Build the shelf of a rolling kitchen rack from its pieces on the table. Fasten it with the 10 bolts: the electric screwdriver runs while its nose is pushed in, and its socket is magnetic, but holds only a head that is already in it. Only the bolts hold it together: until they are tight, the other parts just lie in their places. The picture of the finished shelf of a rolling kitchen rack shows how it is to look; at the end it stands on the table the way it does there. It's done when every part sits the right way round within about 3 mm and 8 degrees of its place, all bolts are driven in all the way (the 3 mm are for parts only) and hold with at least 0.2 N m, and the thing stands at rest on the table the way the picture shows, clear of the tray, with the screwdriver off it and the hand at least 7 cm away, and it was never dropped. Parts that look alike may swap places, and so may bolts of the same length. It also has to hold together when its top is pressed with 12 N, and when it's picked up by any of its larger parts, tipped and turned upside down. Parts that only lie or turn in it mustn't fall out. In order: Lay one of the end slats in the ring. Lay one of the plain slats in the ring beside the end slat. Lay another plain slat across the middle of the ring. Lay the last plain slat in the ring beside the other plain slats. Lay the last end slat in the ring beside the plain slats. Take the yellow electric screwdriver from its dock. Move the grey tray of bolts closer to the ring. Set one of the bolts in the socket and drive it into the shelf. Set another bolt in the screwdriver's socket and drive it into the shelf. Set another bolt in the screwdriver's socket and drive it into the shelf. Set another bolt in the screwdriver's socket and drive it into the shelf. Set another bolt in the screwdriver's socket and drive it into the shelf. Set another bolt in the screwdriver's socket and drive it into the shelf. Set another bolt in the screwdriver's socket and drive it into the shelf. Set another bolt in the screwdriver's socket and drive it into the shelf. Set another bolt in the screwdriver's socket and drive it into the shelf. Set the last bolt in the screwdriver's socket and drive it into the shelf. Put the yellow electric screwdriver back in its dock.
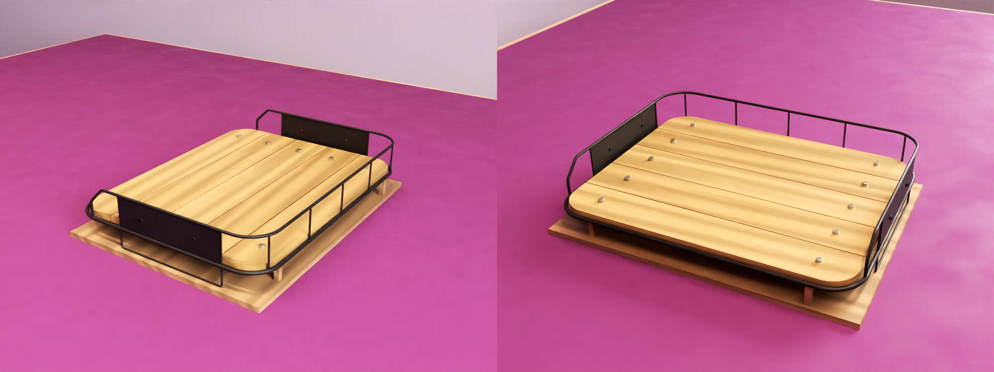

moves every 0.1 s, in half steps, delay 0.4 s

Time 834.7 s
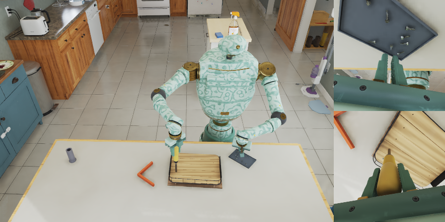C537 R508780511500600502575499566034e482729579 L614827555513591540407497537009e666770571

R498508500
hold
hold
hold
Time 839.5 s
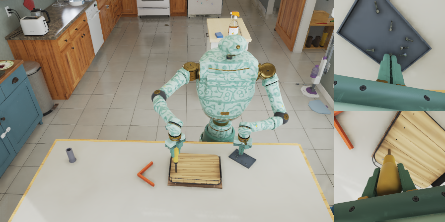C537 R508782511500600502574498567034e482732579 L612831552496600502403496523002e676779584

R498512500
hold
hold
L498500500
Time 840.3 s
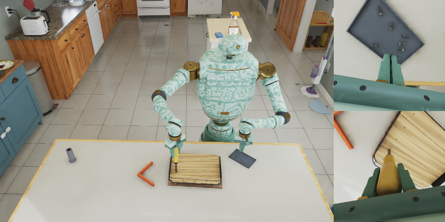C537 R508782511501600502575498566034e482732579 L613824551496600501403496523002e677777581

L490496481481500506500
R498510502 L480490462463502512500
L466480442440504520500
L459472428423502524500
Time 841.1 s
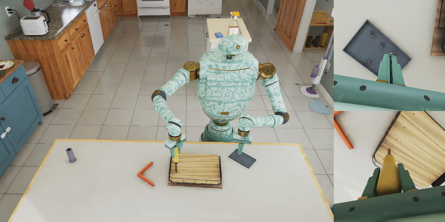C537 R508782511500600502575498566034e482732579 L607821542487596474404494525002e677780586

L466454442417504524500
L472466459434506520500
L479480474454504514500
R498512500 L487490487475502508500
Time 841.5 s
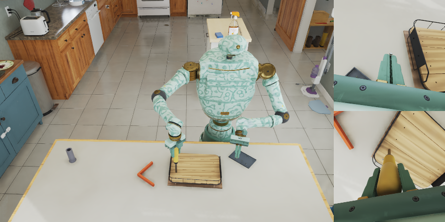C537 R508782511500600502575498566034e482732579 L597809521470550419405495531002e680783591

L494496495
R498510502 L498498498498500500500
hold
hold
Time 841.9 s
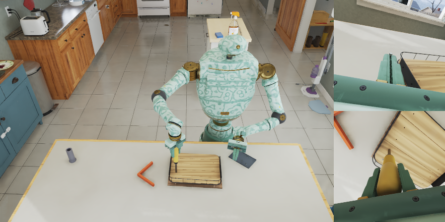C537 R508782511500600502575498566034e482732579 L592801513465507407406497535002e676785593

hold
hold
R496512500
hold
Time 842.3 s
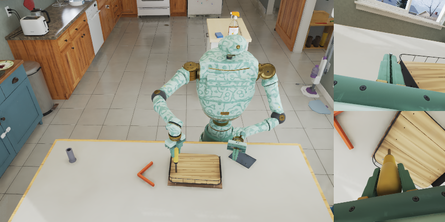C537 R508782511500600502575498566034e482732579 L591801513464505407407498536002e675785593

R498510502
R498502502
R498492502
R500478502
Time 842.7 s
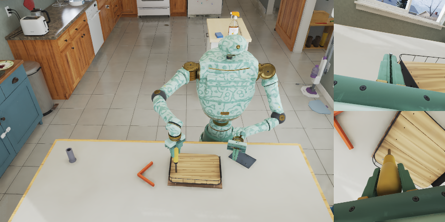C537 R508782511501600502575498566034e482732579 L591801513464505407407498536002e675785593

R502462502
R502434502
R502418504
R504408502
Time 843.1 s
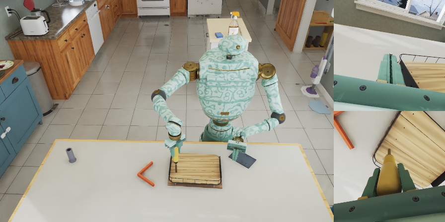C537 R508781511501600502575498566034e482731579 L591801512464505407407498536002e675786593

R512408501
R540420506
R565438509
R586464509
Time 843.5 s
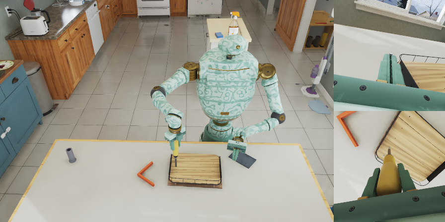C537 R508769512500600502575499566034e481725579 L591801512464505407407498536002e675785593

R596486510
R596496508
R594498505
R596496506
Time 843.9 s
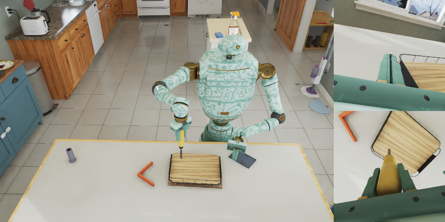C537 R518751513500600502575499566034e484715577 L591801512464505407407498535002e675786593

R598496508
R596496508
R594496505
R594498503
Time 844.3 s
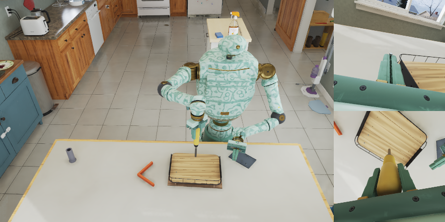C537 R539751514500600502575499566034e493712571 L591801512464505407407498535002e675786593

R596500506
R596498506
R594496507
R588496509
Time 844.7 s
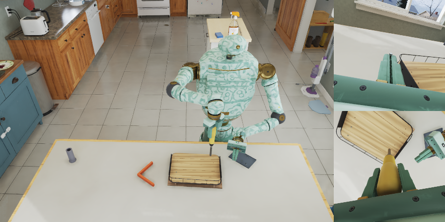C537 R561751515500600502575499566034e506709565 L591801512464505407407498535002e675786593

R578496508e567502493
R556494504
R532496501
R514496501
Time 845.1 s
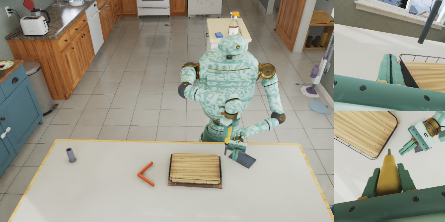C537 R582751517500600503575499566034e522708561 L591801512464505407407498535002e675786593

hold
L500500502
hold
hold
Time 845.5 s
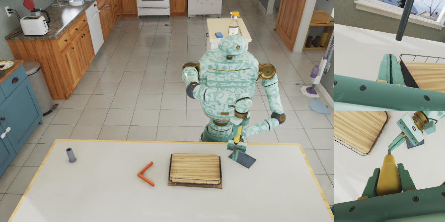C537 R592751517500600502575499566034e533708561 L591801512464505407407498536002e675786592

hold
hold
hold
hold
hold
R500496502
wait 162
R500498502
R500502502
R500506500
R500508500
R502508502
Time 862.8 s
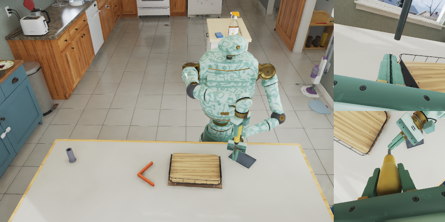C537 R593751517500600502575499566034e534708561 L591801512464505407407498536002e675786593

R502508502
R502506500
R500506500
R500508502
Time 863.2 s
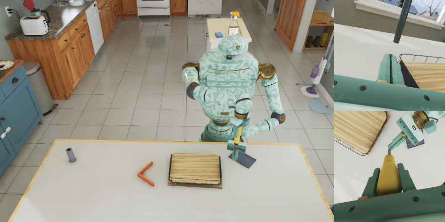C537 R593752517500600502575499566034e534709560 L591801512464505407407498536002e675786593

R500508502
R502506500
R502506500
R502508502
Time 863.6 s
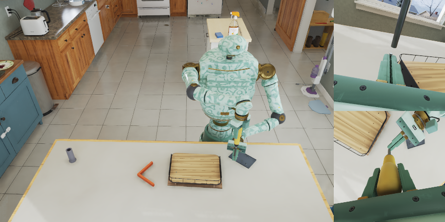C537 R593754517500600502575499566034e534710560 L591801512464505407407498536002e675786593

R500508502
R500506500
R500508500
L500494500
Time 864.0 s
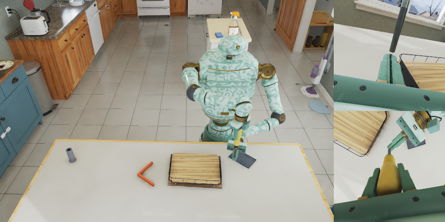C537 R593757517500600502575499566034e534712560 L591801512464505407407498536002e675786593

R500504502
R500506502
hold
hold
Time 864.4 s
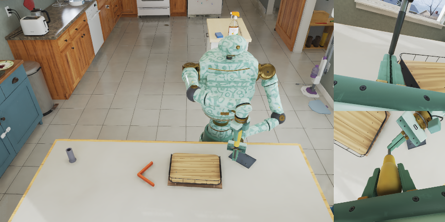C537 R593759517500600502575498566034e534713560 L591802512464506407407498535002e675786593

R500508502 L500494502
R500506502
hold
R500506502
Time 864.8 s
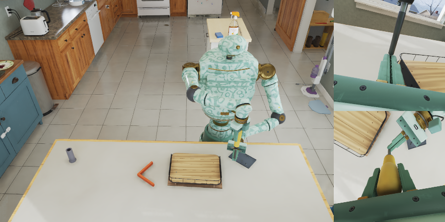C537 R593759517500600502575499566034e534713560 L591802512464506407407498536002e675786592

hold
R500506502
hold
L500494502498500500504
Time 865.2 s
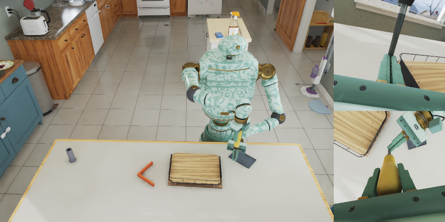C537 R593759517500600502575499566034e534713560 L591801512464506407407498536002e675786592

R502500502
R502496502
hold
R500502502500500500500
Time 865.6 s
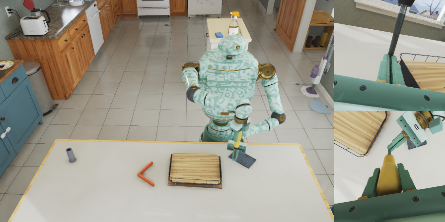C537 R593760517500600502575499566034e534713560 L591802512464506407407498536002e675786592

hold
hold
hold
hold
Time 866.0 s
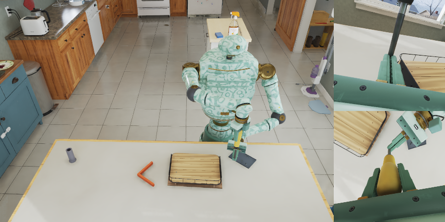C537 R594759517499600502575499566034e534713560 L591801513464506407407498536002e675786592

hold
hold
hold
Re498494502 L500496500
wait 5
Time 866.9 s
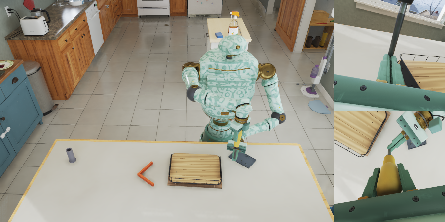C537 R594759517500600502575499566034e534712560 L591801512464506407407498536002e675785593

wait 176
L500498502498500502514
hold
L500500502500500500500
hold
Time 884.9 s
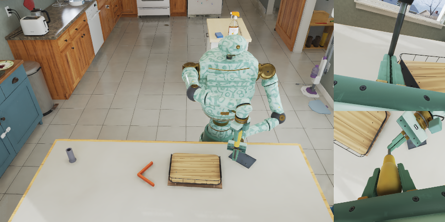C537 R594759517499600502575499566034e534712560 L591801512464506407407498536002e675785593

R500490502 L501500506
R500478502 L507500513
R488470503 L516504526507500491500
R461472504 L526512543519502476500e540490506
R433482505 L535522550530506459503
